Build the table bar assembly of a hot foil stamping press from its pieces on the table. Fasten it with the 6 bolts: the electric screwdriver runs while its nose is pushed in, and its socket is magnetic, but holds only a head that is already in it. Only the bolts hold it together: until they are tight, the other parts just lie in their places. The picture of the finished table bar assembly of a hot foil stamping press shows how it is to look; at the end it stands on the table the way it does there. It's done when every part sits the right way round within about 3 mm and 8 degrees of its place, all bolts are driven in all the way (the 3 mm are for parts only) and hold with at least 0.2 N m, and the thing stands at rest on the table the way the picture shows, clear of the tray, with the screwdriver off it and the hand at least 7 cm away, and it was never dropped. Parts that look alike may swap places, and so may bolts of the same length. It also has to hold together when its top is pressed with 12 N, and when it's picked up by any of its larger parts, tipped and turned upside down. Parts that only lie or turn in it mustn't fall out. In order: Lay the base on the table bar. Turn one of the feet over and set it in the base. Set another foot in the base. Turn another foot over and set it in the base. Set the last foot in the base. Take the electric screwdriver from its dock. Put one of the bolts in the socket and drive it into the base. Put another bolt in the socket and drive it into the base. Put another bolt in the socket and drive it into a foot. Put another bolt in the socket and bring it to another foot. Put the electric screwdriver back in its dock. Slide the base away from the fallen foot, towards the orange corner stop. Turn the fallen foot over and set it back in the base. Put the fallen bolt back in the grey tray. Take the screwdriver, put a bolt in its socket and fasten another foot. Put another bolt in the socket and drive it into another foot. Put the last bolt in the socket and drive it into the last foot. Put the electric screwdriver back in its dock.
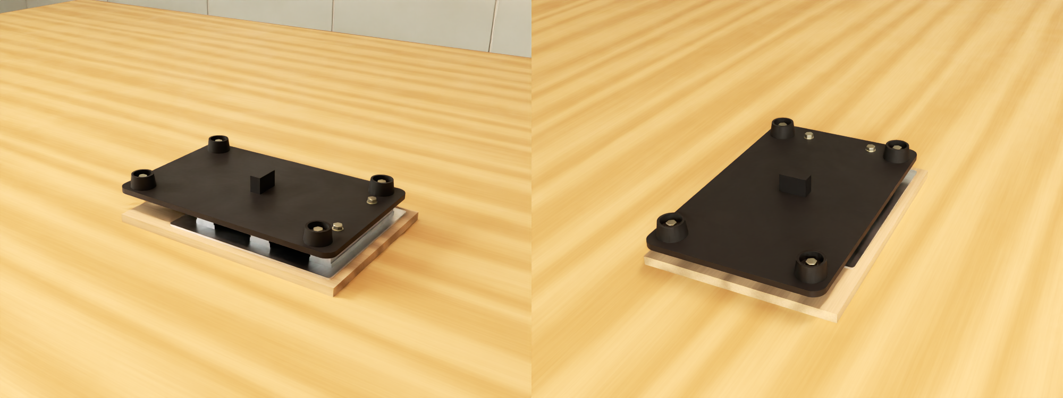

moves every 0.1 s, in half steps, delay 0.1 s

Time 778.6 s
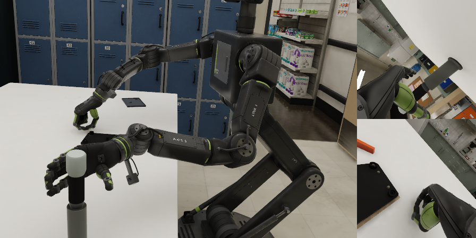C518 R418622572500600500407500463000t518541605i519554607m507545565r490543558l478541552e473558651 L458591410504504400599489504096t515513623i521395624m504394625r487393622l472395602e550595482

R498476500
R500490502
hold
hold
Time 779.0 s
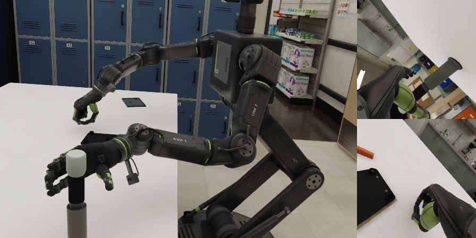C518 R418617572500600500407500463000t518541605i519554607m507545565r490543558l478541552e472556651 L458591410504504400599489504096t515513623i521395624m504394625r487393622l472395602e550595482

R502498502
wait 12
Ri501497498
hold
hold
hold
